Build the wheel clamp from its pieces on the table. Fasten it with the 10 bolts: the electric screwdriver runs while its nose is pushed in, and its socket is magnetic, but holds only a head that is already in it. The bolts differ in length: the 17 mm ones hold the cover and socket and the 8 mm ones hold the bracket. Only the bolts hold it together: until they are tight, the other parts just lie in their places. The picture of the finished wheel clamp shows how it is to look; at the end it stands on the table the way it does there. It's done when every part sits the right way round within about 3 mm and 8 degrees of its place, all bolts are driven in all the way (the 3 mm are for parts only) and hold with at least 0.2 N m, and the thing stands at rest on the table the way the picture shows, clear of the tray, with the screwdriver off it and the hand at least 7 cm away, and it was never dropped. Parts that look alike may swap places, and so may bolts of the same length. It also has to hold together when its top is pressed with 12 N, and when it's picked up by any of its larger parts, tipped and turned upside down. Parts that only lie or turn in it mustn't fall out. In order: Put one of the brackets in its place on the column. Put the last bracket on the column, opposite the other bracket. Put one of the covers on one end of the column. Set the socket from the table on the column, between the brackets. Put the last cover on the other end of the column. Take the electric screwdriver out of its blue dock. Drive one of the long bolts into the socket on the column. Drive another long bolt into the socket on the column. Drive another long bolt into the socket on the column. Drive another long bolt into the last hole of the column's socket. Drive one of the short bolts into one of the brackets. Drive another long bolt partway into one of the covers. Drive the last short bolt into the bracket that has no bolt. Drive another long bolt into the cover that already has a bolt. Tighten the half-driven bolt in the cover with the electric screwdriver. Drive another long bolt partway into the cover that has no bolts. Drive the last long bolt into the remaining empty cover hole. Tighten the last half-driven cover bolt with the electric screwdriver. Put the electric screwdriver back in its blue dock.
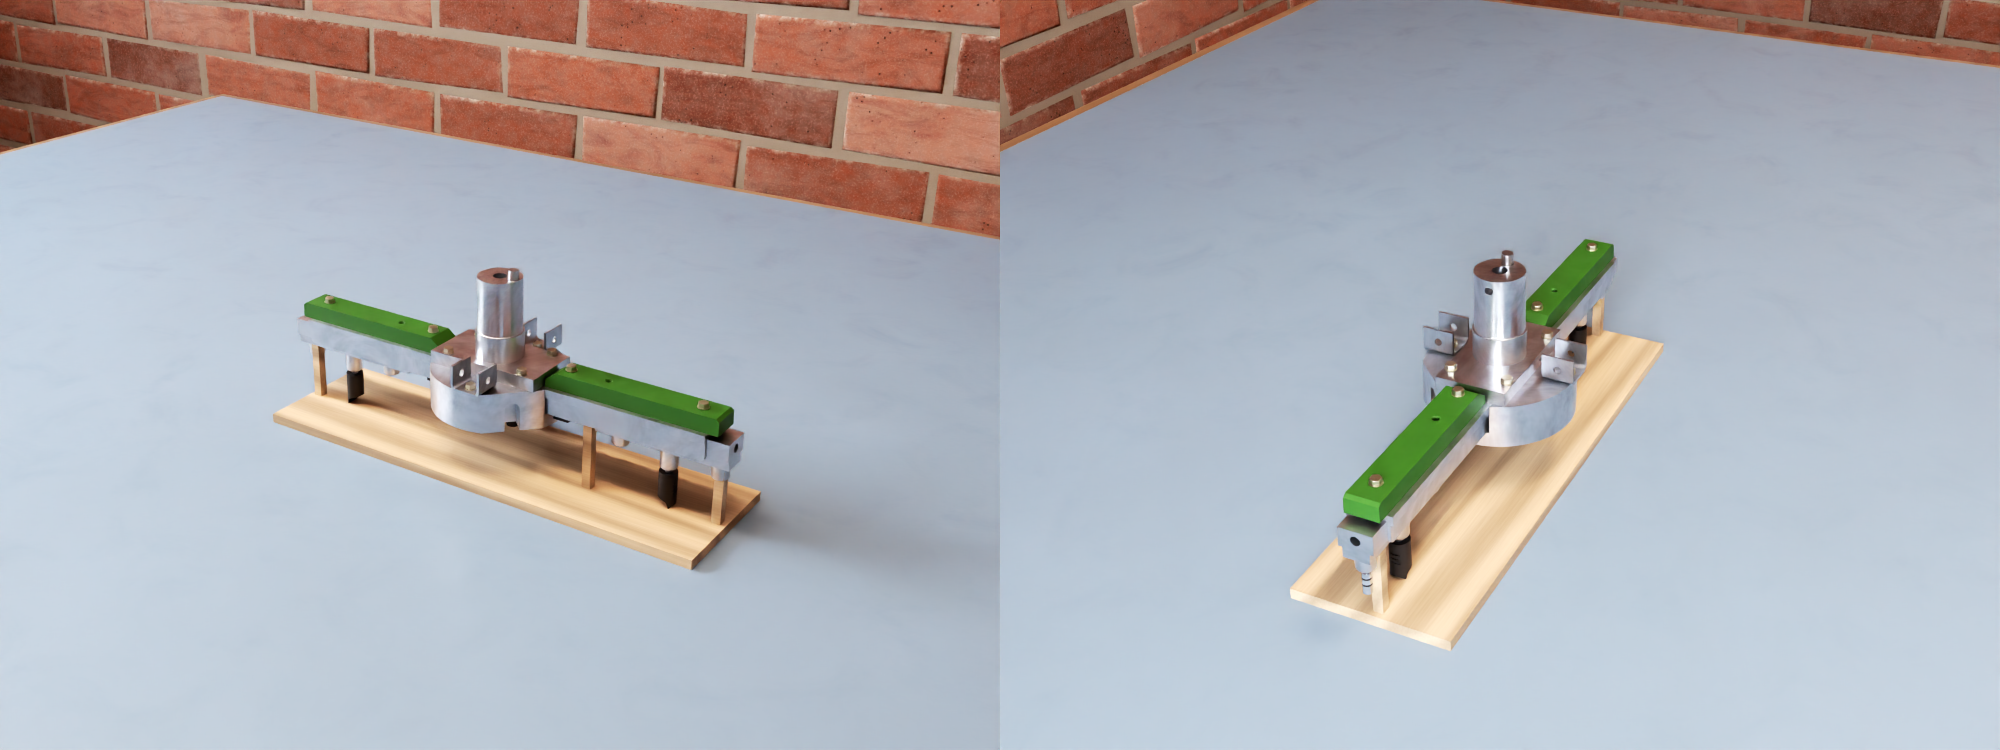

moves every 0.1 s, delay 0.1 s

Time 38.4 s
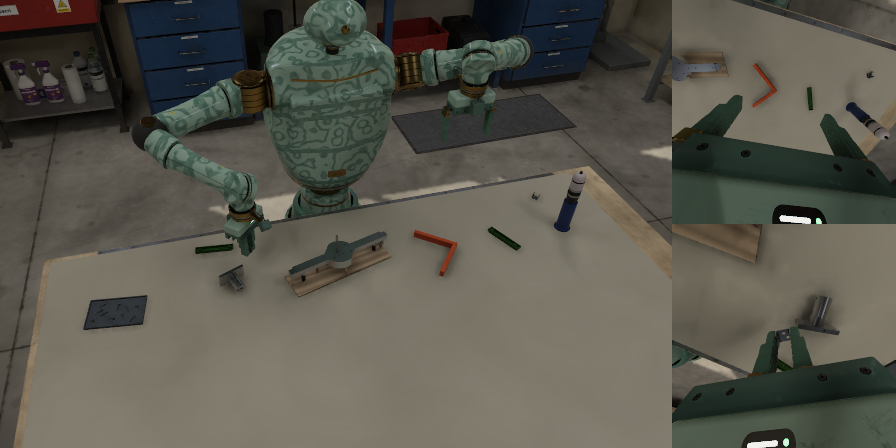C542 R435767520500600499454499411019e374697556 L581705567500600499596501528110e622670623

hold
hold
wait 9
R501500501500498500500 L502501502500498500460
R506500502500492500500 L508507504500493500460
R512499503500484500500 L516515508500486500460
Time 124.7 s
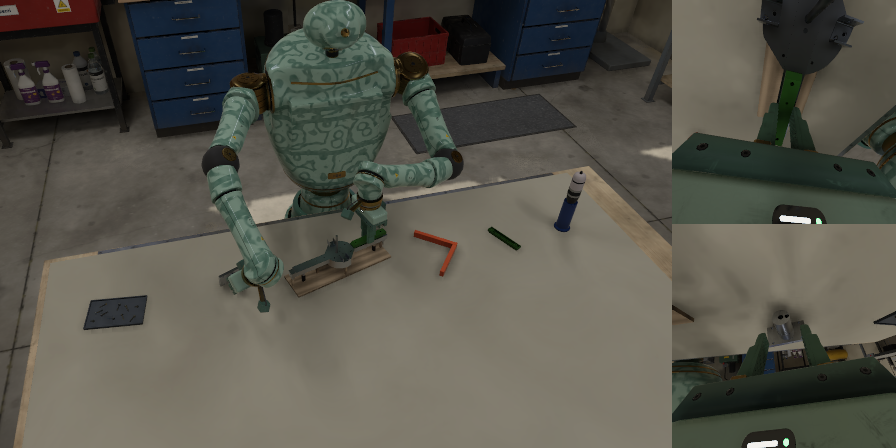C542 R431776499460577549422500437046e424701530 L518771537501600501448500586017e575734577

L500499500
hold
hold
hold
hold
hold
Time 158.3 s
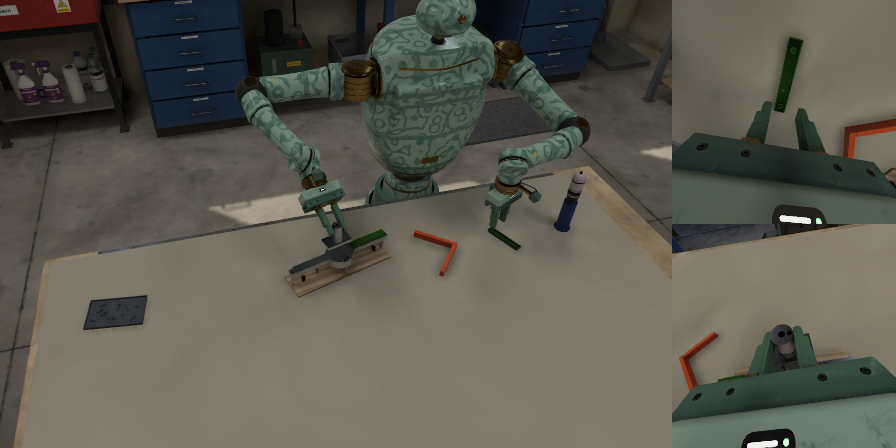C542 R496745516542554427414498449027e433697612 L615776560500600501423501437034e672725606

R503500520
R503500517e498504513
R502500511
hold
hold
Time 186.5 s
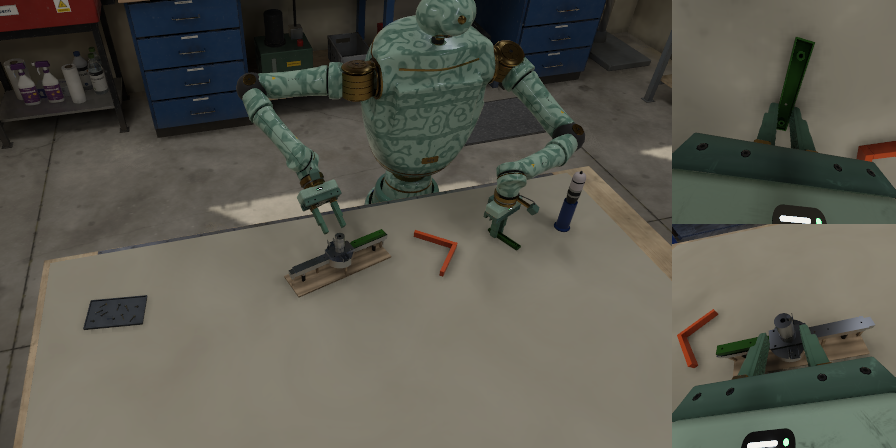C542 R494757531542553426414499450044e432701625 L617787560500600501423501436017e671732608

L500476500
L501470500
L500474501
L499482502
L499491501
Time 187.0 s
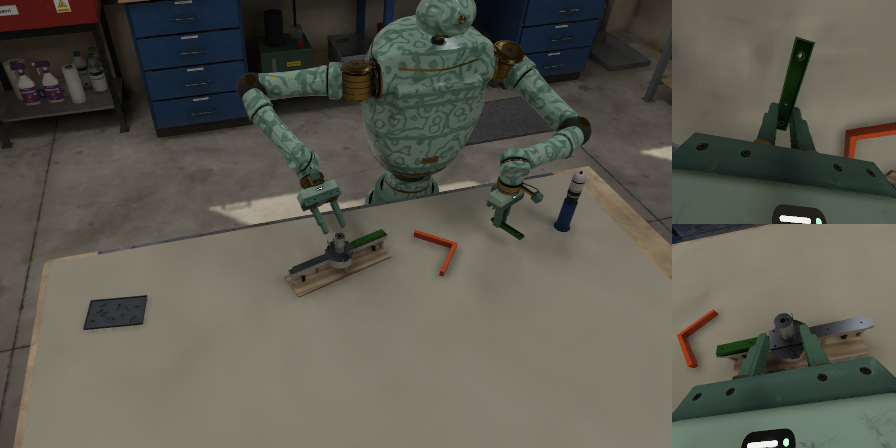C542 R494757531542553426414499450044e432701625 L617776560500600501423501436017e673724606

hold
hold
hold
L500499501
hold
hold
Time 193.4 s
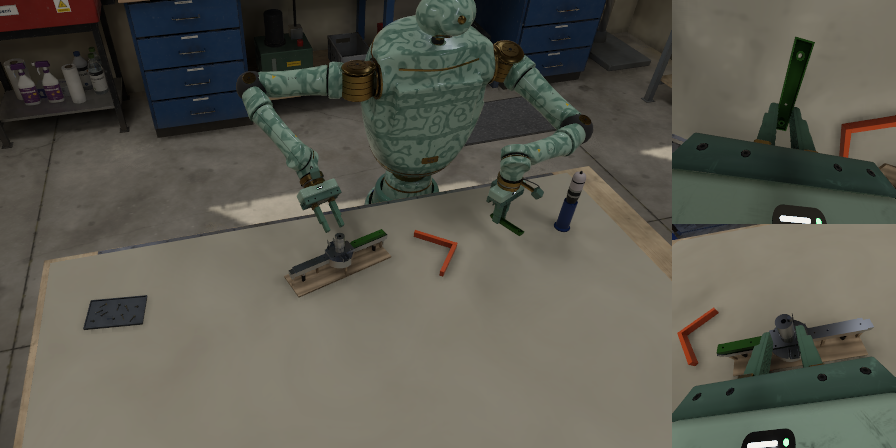C542 R494756531542554427414498448034e432699625 L616773560499600501424500435017e673723605

R514482509506481511500 L471483503504488520500
R519483512507477511500e503476485 L467481504505486523500
R528488517507471508500 L464478505507485525500
R536494523508466504500 L461475506509484527500e498518509
R542496526508465497500 L458473505512484529500
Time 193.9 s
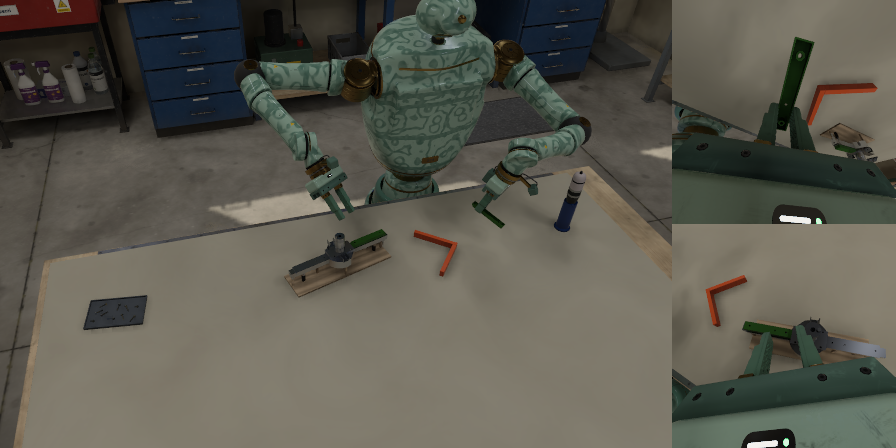C542 R502748536553569451439491421034e433687618 L600764562463593505443482420017e674726608

R545497528508465490500 L457471503514484531500
R546497528507468482500 L456469502515485532500
R546496528506471476500 L455468503517486532500
R546496527503478470500 L457468504518489531500
R546496526501485466500 L460470505518491529500
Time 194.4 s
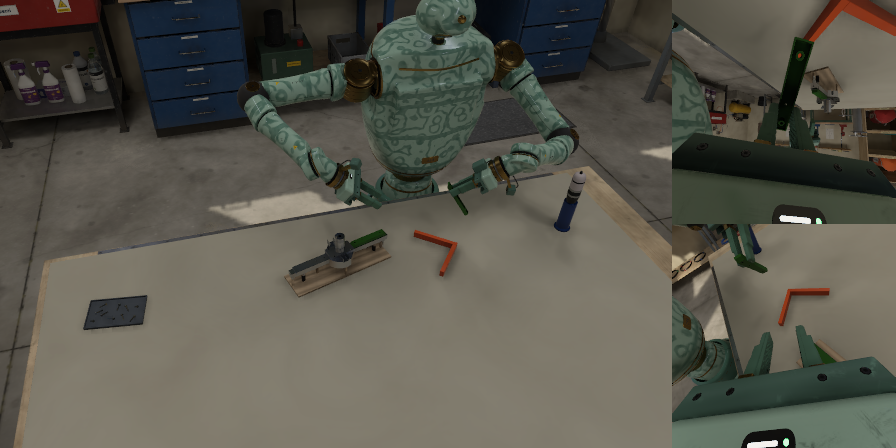C542 R528747551585553504499509400034e436696603 L575747564416554508481486403017e669737611

R543498523499493464500 L470477504514494522500
R540500520498501463500 L481485502509496515500
R539502518497509465500 L491492501505498508500
R537503516496515469500
R528503513497515477500
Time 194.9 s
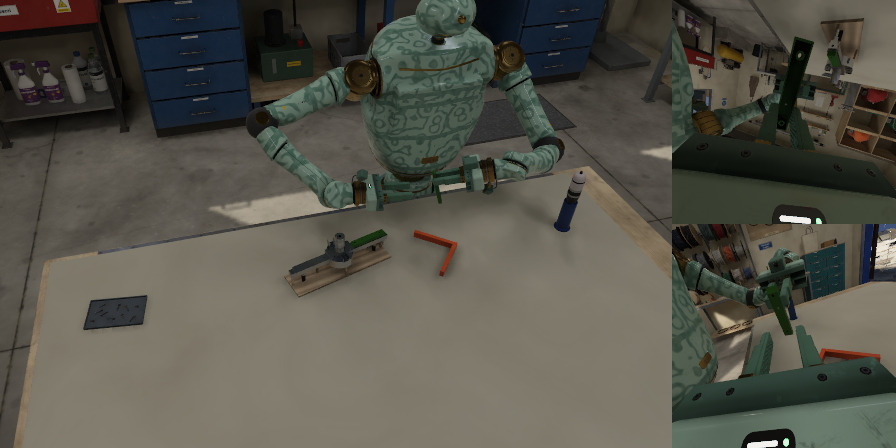C542 R550747562600493505505502400034e442711593 L564739565404526508492501400017e661747614

R518502509498511485500e509540511
R509501505499506492500
hold
hold
hold
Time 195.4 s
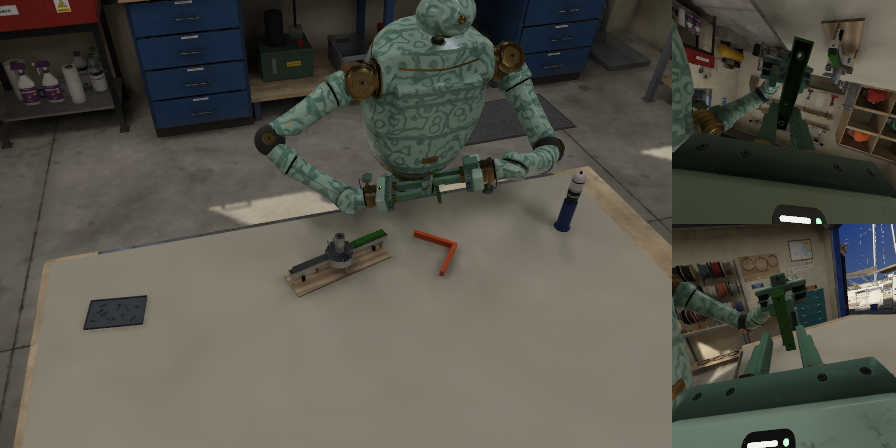C542 R556748565596474492491499400034e446727595 L564739565404526508492501400017e661747614

hold
hold
R500499500
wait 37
R502499501e501504503
R505497500499500499500
R510496500
R516495500e507516501
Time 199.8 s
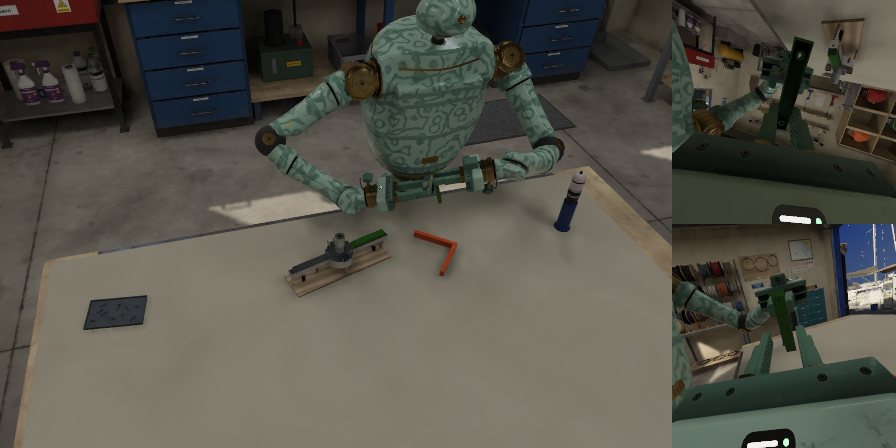C542 R557747565596474492492499400034e447728596 L564739565404526508492501400017e661747614

R518494501 L500500500
R517494500500500499500e509517503
R513495499
R508498500e506510503
R504499500
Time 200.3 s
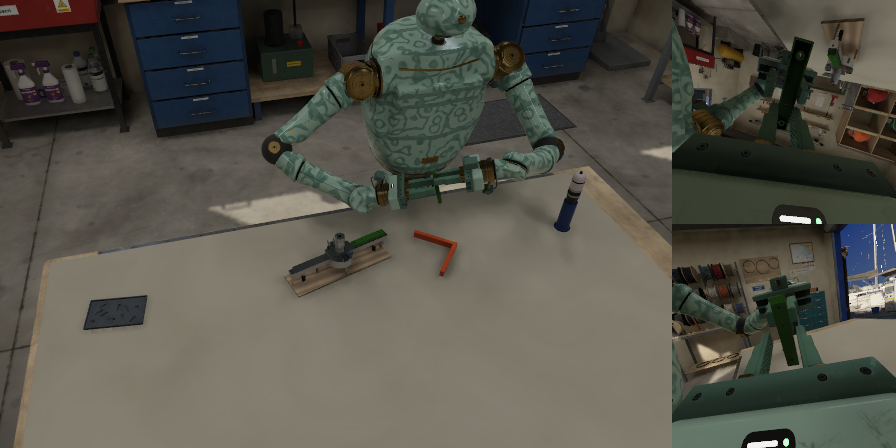C542 R566745564596472492492499400034e451736596 L564739565404526508491500400017e661747614

hold
hold
R500500500500500500466
hold
hold
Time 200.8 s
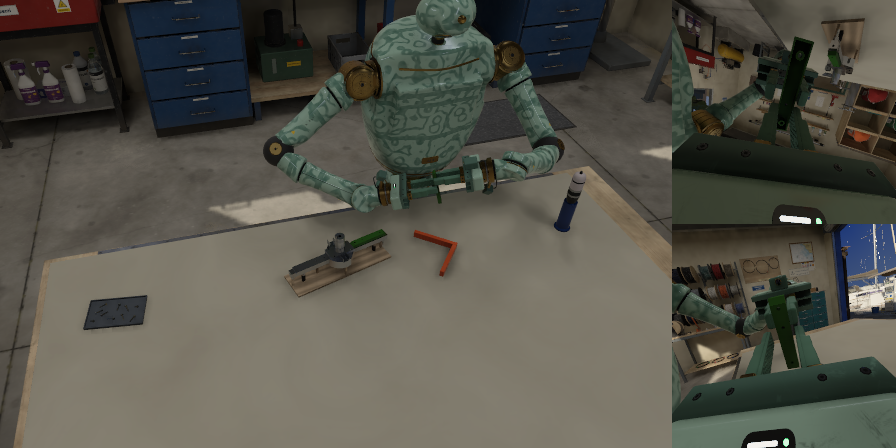C542 R567745564596472492491499400018e452737597 L564739565404526509491501400017e661747614

hold
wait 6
L500499500500499500517
hold
hold
hold
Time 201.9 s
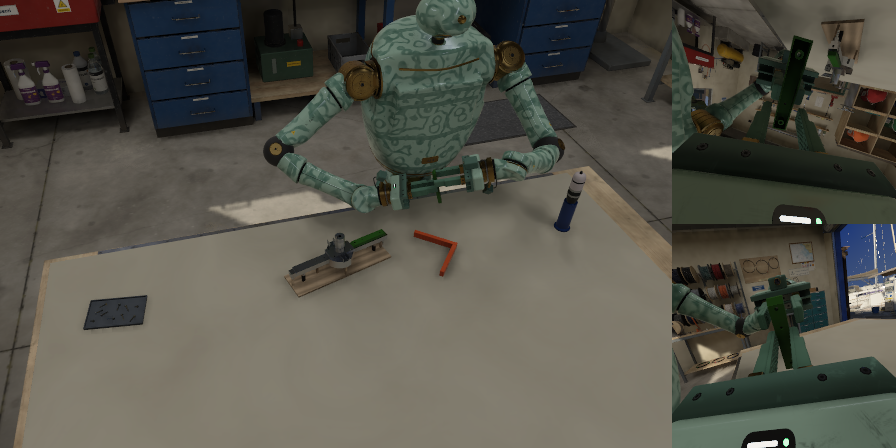C542 R567745564596472492492499400017e452737597 L564739565404526508492501400034e661747614

L503499500
L509497500
L517495499
L524492499
L524492500
L519494500
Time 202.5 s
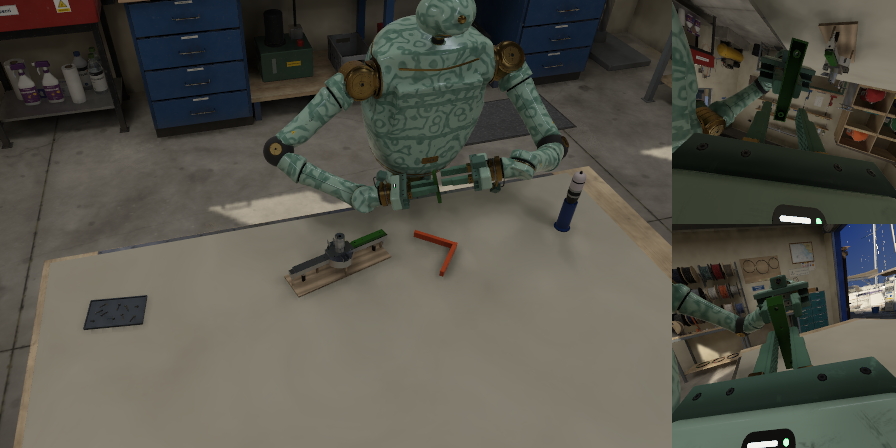C542 R567745564596472492492499400017e452737597 L571737565404526508492501400034e665745616

L511496500
hold
hold
L500499500
hold
hold
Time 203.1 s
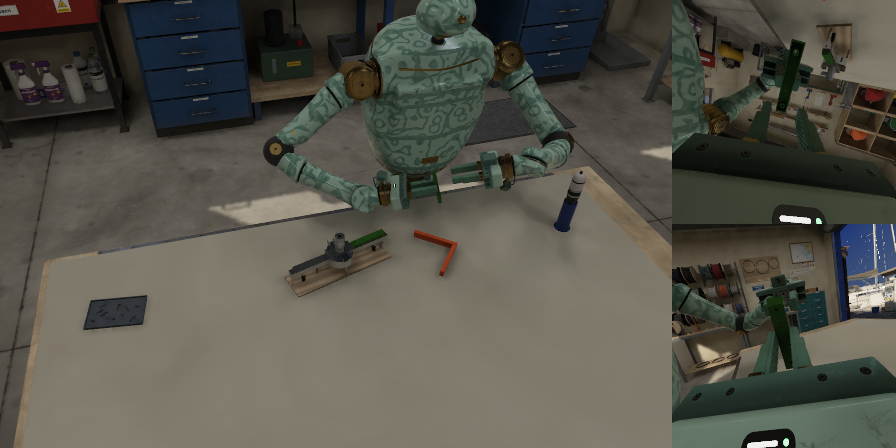C542 R567745564596472492492499400017e452737597 L576735565404526508492501400034e668744617

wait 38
R498499499499500502500 L502499501499501499528
R491497495498501506500e491487501 L511498502497501496500
R482496489497501512500 L522496502496501491500
R470495481495500522500 L534493503494502485500
R460493474493500529500 L543490502492504481500
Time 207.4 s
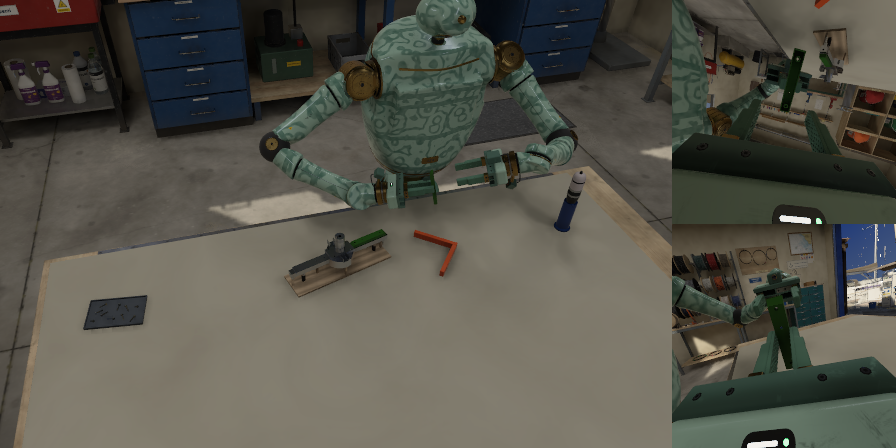C542 R563744562598480492491496401017e448731597 L581735565406532508491498400062e672740617

R454491471492499531500 L551488502490505479500
R453489471492498531500 L554488502490505477500
R452490470492497532500 L556490503490506476500
R450492469492496533500 L557493502491507476500
R448496469493496533500 L558497502492508476500
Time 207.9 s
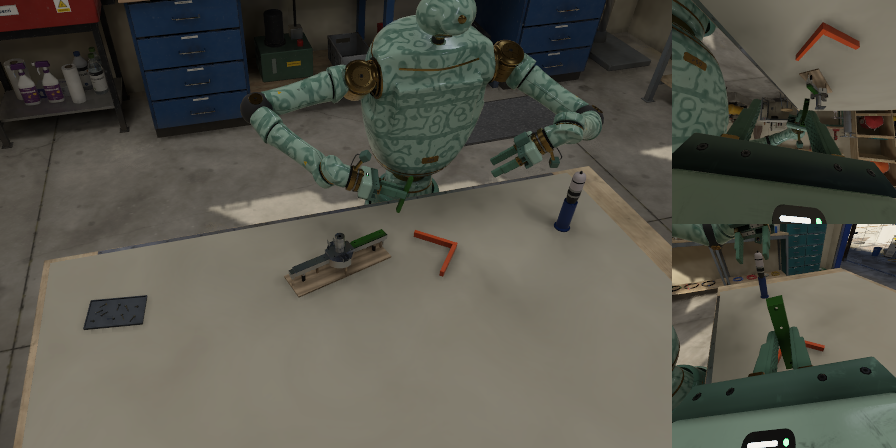C542 R540738547594533494501479402017e438701598 L607729566425566506480487403062e686720618

R447499470494495533500 L558500503493508476500
R445502470495494533500 L559502504494508477500
R443504470495492534500 L559502504494508477500
R442506470496491533500 L560502504495509476500
R443507470498491533500 L561501503496509476500
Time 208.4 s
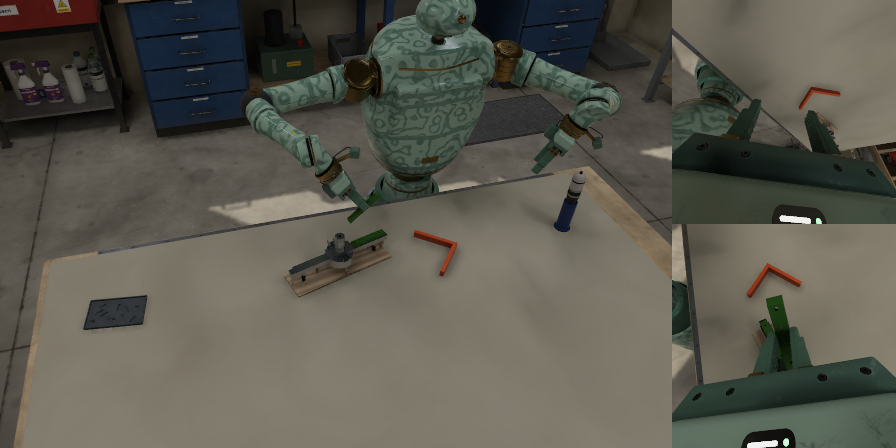C542 R515737533566575494521474406017e439699595 L634729567455589504463486408062e694706624

R448507471499491532500 L559502503496509477500
R452506472500490531500 L555502503497509478500
R458510476501491527500 L540501503498507484500
R465516480501493521500 L526500502499504489500
R479526488500495513500 L512500502e502494503
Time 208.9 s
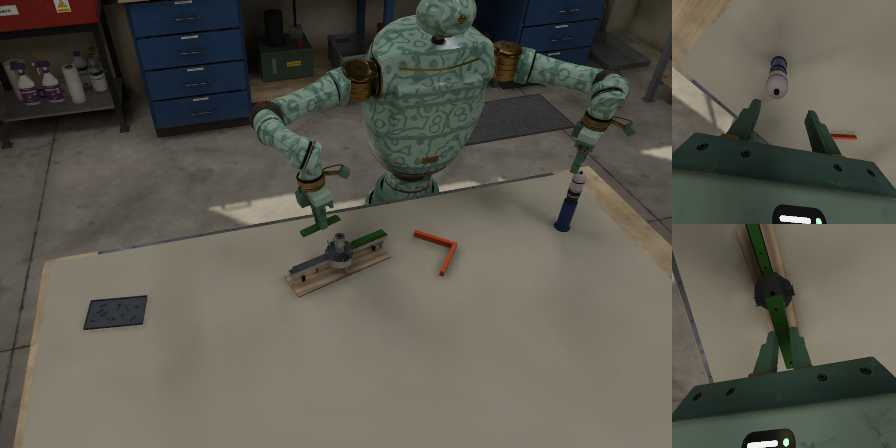C542 R487740517517599498546490412017e448701582 L664730569494600501446497416062e698699630

R491534495e502507498
R499539500
R500538502
R501535503
R502530503
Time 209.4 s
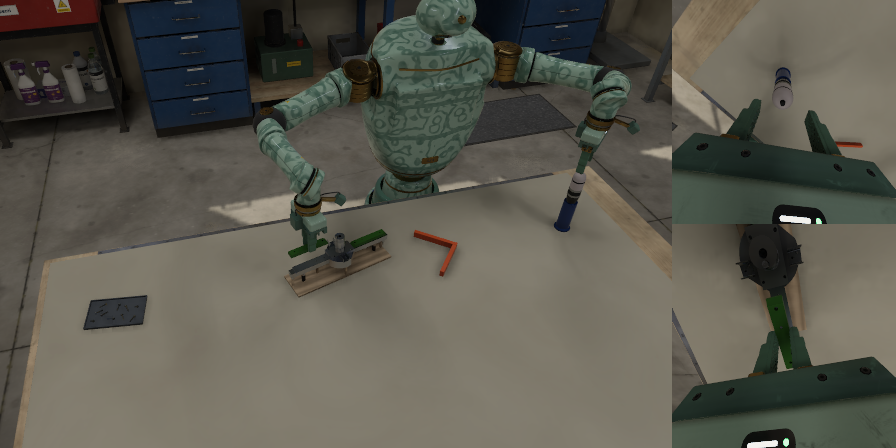C542 R479758513501600499552499414017e449705580 L669730569500600500444500417062e698698632

R501520502500500500500
R501512501
hold
hold
hold
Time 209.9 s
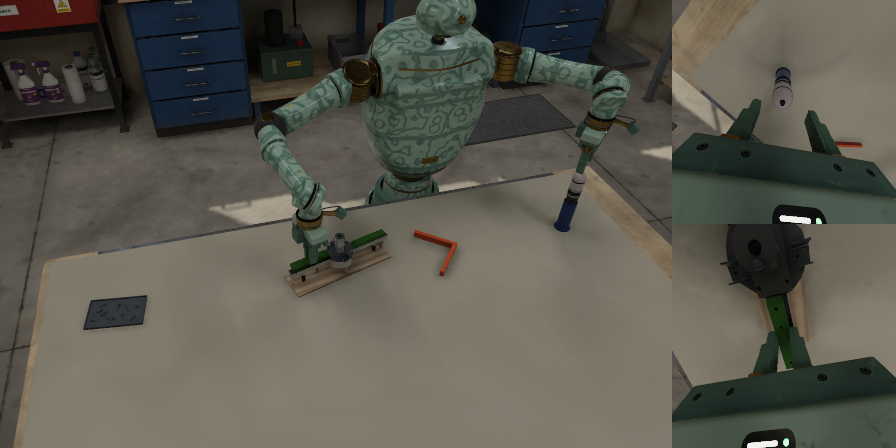C542 R479768513501600499552499415017e450708580 L669730569500600500444500417062e698698631

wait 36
R500500500
R500499498500499501500
R501500498
R501502499499500501500
R500504500
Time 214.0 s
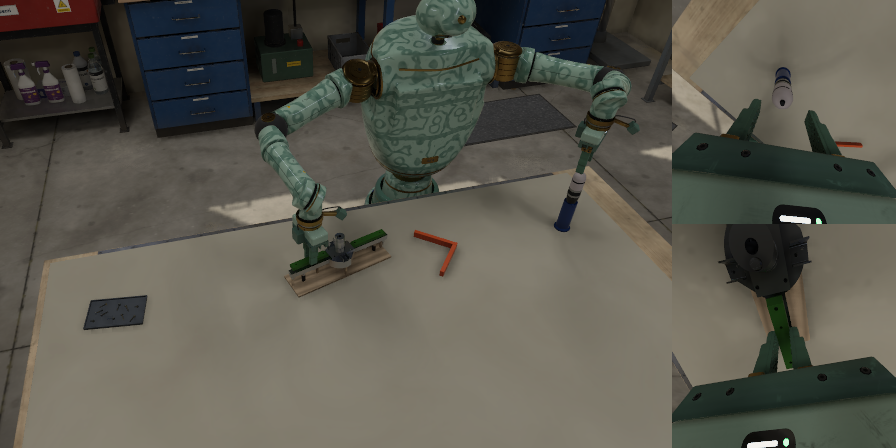C542 R479768513500600499553499415017e450708580 L669730569500600501444500417062e698698631

R499503500
R500502499
R500502499
R500502500
hold
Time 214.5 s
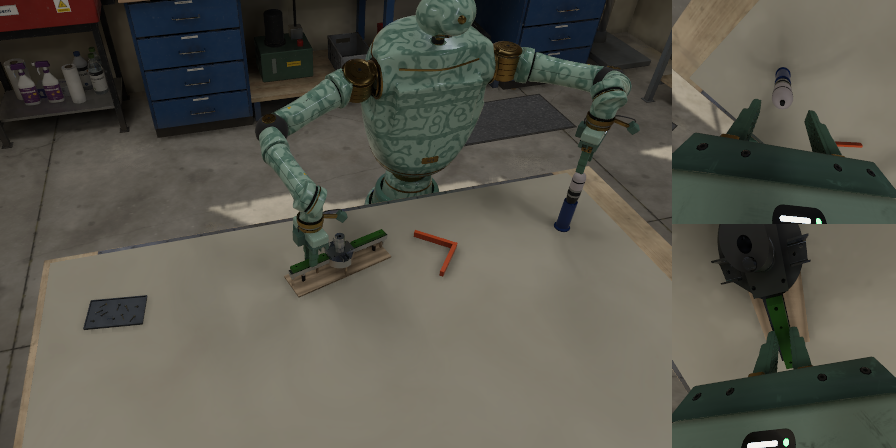C542 R479770512500600498552499415017e450709579 L669730569500600501444500417062e698698631

R500499500
R499499501
hold
R500500501
hold
hold
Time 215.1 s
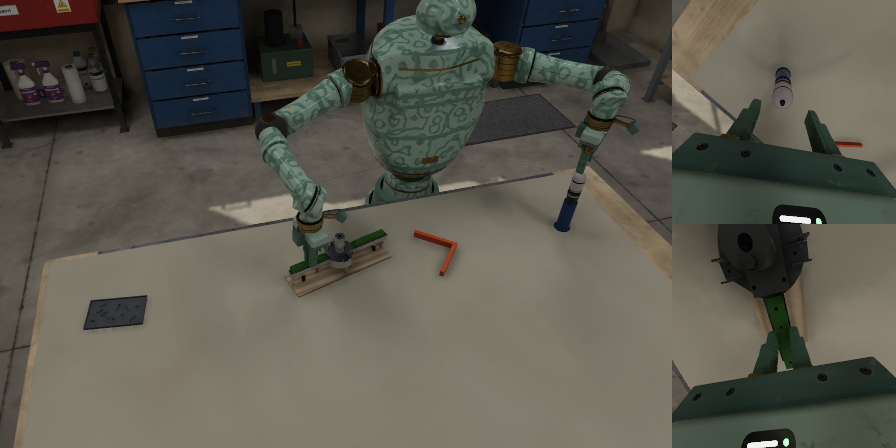C542 R479770512500600498552499415017e450709580 L669730569500600501444500417062e698698631

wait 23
R500499501
hold
hold
hold
hold
hold
hold
hold
hold
hold
hold
hold
hold
hold
hold
hold
hold
hold
hold
hold
hold
hold
R501500501
R502500502
hold
hold
hold
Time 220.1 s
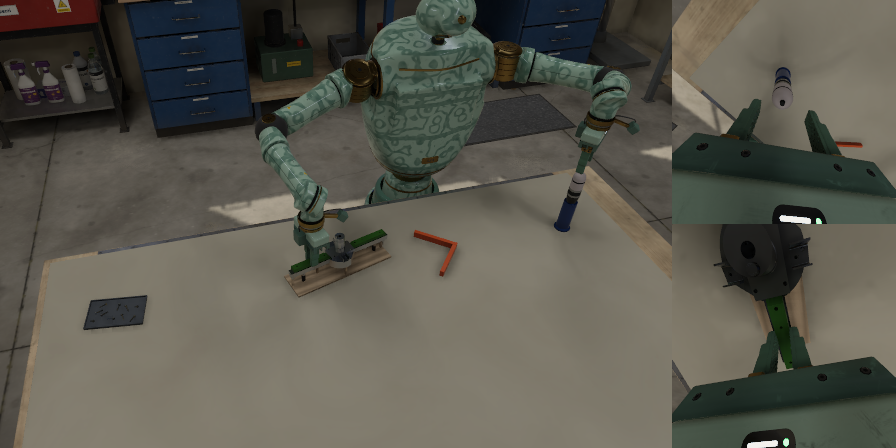C542 R480770513500600498552499415017e450709580 L669730569500600501444500417062e698698631

R500500500
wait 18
R500500500500500500515
R500500500500500500512
hold
hold
hold
hold
R500497501
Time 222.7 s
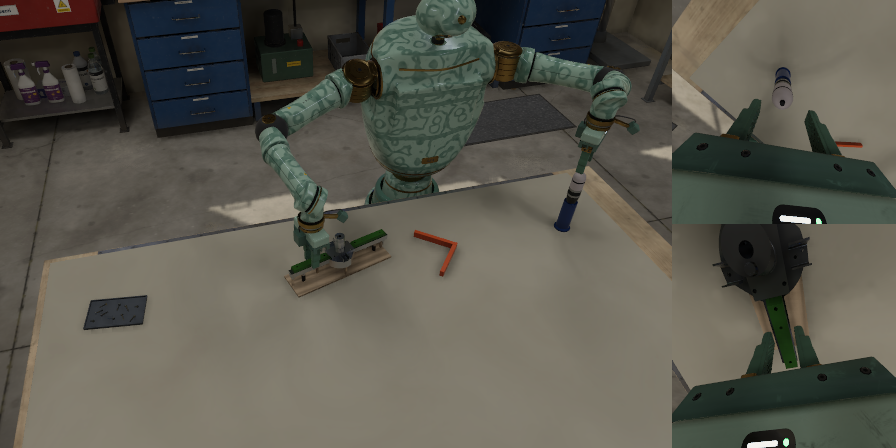C542 R480770513500600499553499415029e450709580 L669730569500600501444500417062e698698631

R499492501
R499484501
R500477500
R501477500
R501483501
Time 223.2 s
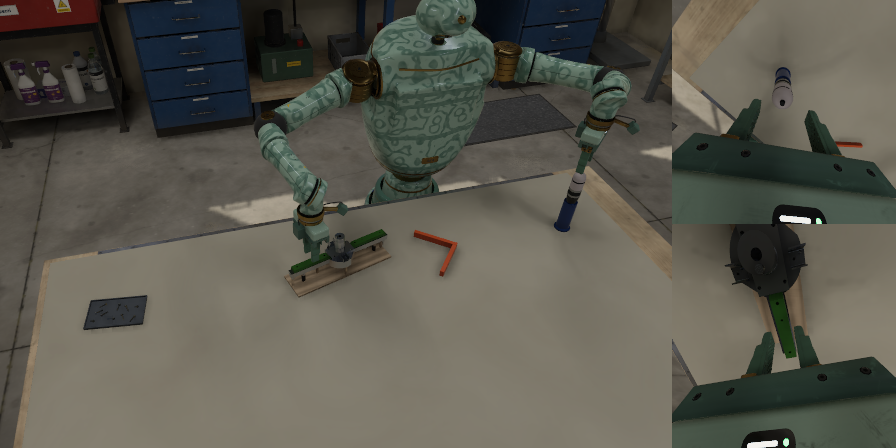C542 R480764513500600498553499415029e450707580 L669730569500600501444500417062e698698631

R500491501
hold
R500499500
hold
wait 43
L500504501
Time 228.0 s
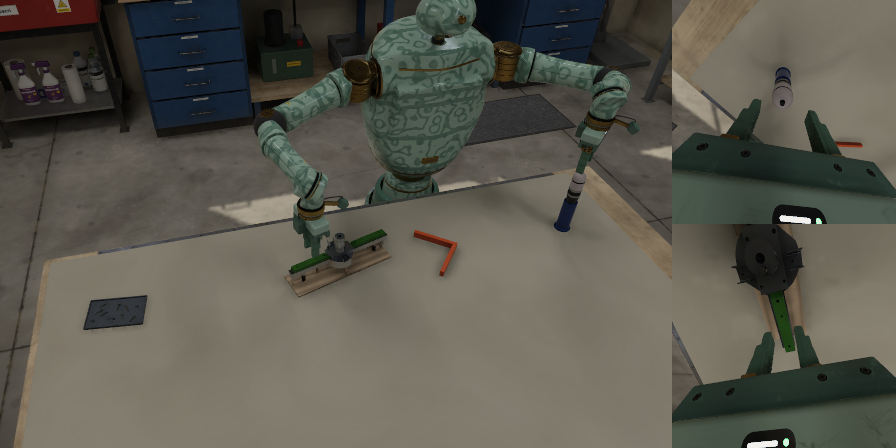C542 R480760513500600498552499415029e450705580 L669730569500600501444500417062e698698631

L501510501
L503518502
L503525502
L502528502
L500527501
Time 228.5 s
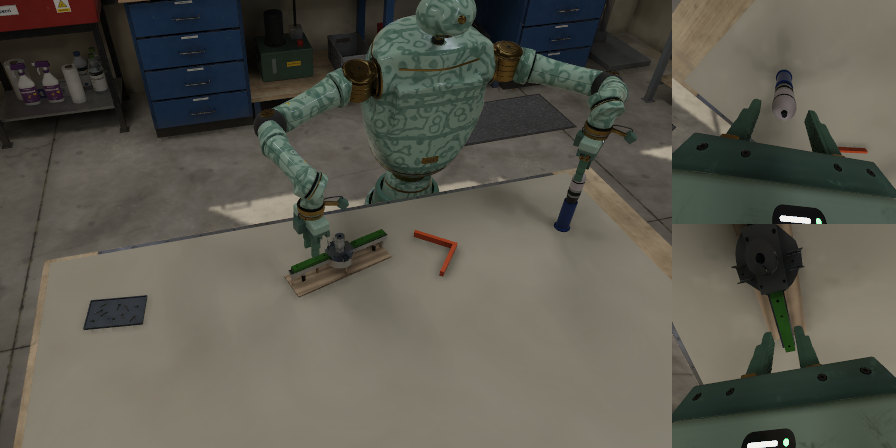C542 R480760513500600499552499415029e450705580 L670739570500600501444500417062e699702633

L500527501
L500526501
L500521501
L500514500
L500507500
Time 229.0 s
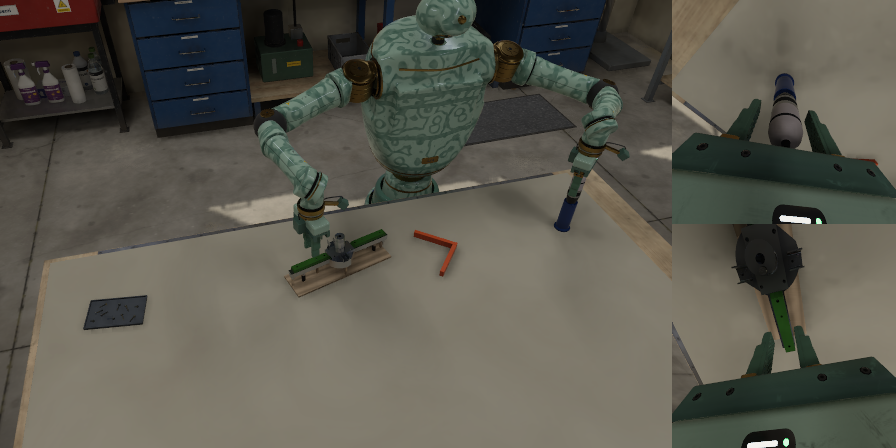C542 R480760513500600499552499415029e450705580 L670752570500600501444501417062e698710635

hold
hold
L500499501500500500460
L500499501500500500460
L500499501500500500460
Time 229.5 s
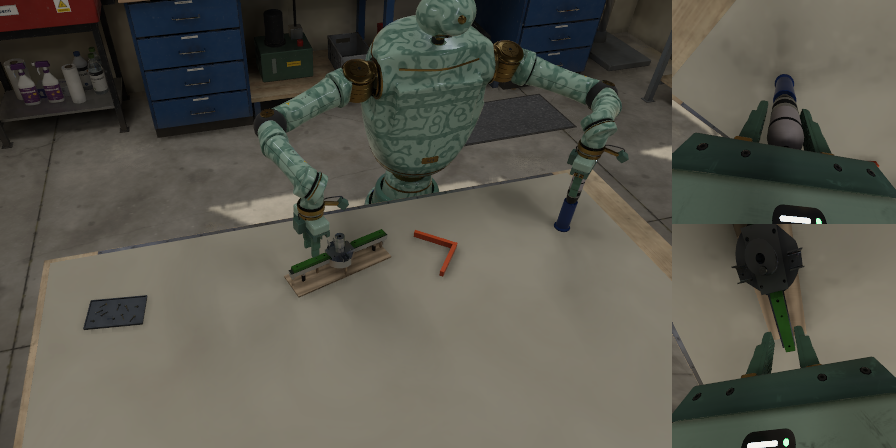C542 R480760513500600499552499415029e450705580 L670753569500600500444500417036e698711635

L501500501500500500490
L501500501500500500490
L500496501500500499490
L500490502
L500479502
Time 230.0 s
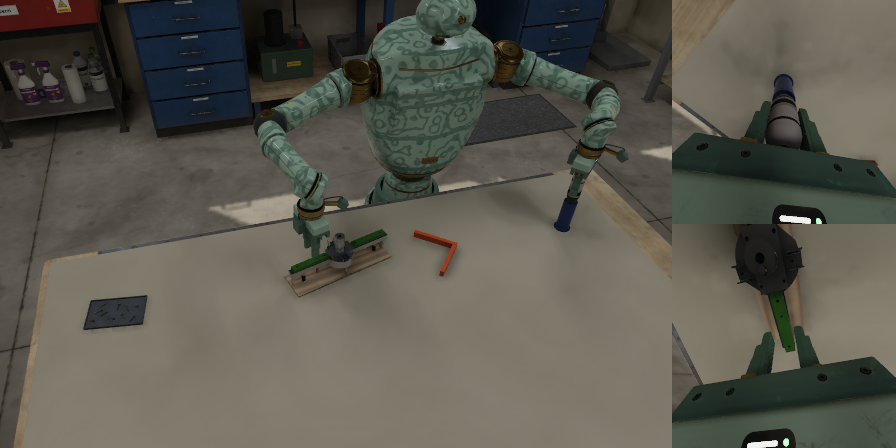C542 R480760513500600499552499415029e450705580 L670752569500600500444500417036e698711635

L499468501
L500459501
L501453501
L500452501
L499456500
